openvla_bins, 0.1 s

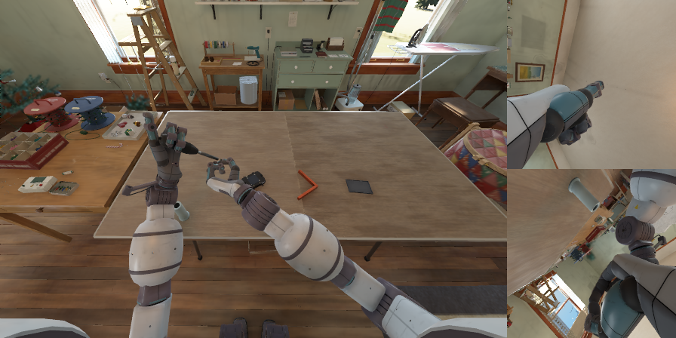R -115 -36 617, -12 -84 53, -97 21 11, 0, tips 24 50 133, 28 66 135, 9 55 83. L -185 -81 422, 64 -23 -73, 4 96 -27, 0, tips 87 -116 98, 32 -56 100, 7 -49 91. Base. Head 0 50. Camera 1490, 0 -64 -77

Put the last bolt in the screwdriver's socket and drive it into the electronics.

127 128 127 128 128 128 0 128 128 128 128 128 128 128 128 128 128 128 128 128 128 128 0 128 128 128 128 128 128 128 128 128 128 128 128 128 128
